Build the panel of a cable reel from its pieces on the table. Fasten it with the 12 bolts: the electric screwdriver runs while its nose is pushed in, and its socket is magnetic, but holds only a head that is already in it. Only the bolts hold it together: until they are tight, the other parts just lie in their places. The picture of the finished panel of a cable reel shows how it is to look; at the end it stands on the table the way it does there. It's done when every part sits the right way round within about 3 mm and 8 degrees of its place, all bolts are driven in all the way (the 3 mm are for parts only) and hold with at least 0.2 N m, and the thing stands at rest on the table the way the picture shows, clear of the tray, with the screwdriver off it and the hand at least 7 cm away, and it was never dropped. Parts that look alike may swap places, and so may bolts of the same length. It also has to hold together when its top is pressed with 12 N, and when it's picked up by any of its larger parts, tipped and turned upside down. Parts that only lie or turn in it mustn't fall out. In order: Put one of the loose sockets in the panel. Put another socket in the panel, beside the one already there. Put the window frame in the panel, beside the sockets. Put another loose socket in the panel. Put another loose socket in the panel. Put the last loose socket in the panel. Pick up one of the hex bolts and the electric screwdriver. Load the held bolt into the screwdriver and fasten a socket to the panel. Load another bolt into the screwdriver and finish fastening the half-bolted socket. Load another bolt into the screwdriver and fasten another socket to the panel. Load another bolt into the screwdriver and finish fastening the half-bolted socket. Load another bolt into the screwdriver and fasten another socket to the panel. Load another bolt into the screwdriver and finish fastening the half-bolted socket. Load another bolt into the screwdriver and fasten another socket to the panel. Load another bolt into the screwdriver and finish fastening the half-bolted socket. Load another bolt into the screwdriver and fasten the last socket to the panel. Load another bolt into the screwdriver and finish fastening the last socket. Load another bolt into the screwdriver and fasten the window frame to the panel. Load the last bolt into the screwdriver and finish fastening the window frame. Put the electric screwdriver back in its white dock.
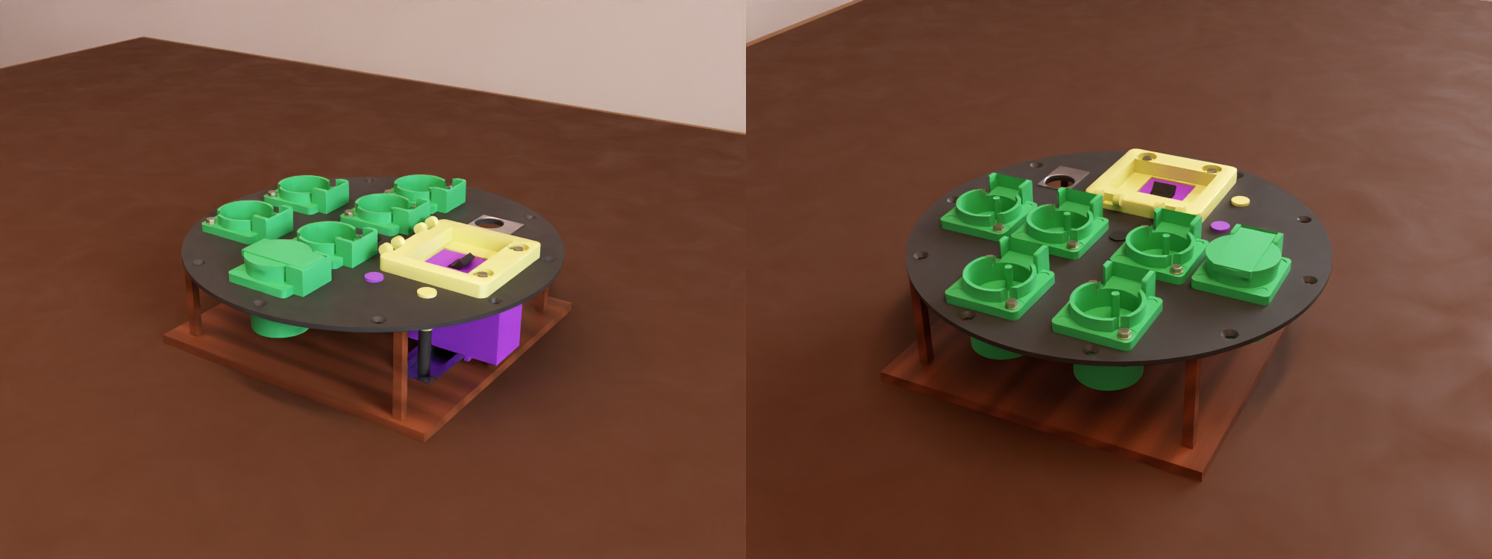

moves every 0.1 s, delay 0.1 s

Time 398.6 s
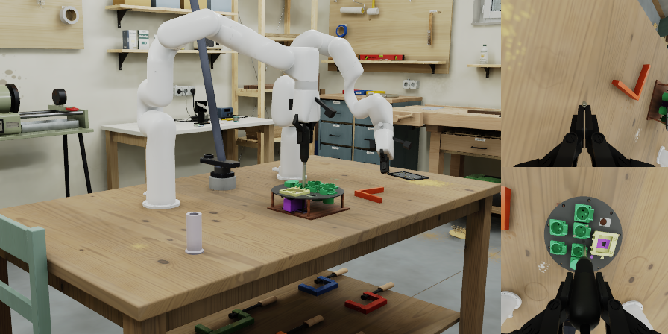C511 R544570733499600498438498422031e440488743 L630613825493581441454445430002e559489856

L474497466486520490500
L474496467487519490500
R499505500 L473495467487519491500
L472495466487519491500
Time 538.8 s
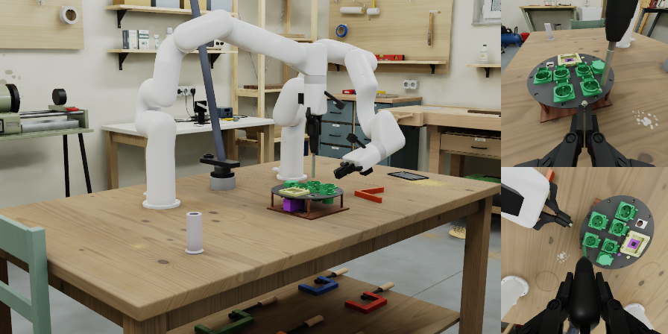C511 R554567757501600498453499412031e448491751 L576603757419537455451500587002e578499836

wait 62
R501498500
R501496500
R503493500500502500500
R507490500500505500500
R512488500500508500500
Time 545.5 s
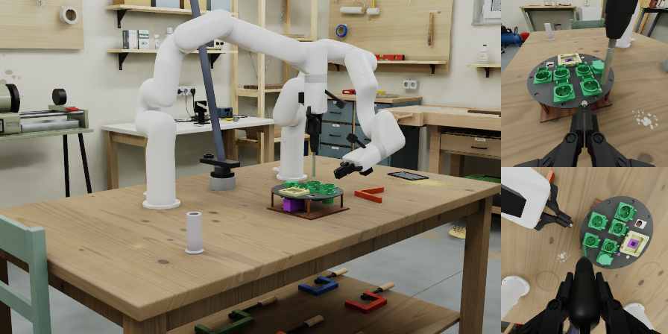C511 R555565757501600498452499412031e448491751 L576603757419537455451500587002e578499836

R515487500500511500500
R519487500500513500500e518509512
R522488500500514500500
R522489501500514500500
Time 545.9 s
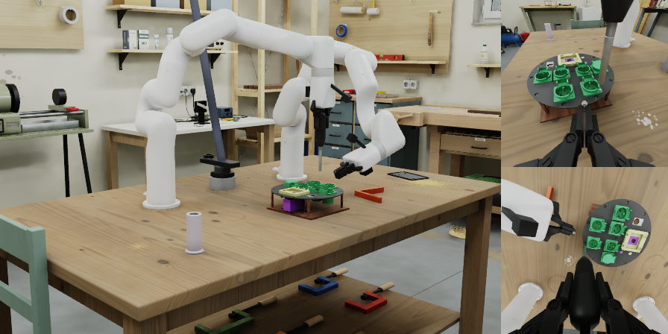C511 R561560756500600498439499421031e454494755 L576603757419537455451500587002e578499836

R520490500500513500500
R517491500500511500500
R512494500500507500500
R507496500500504500500
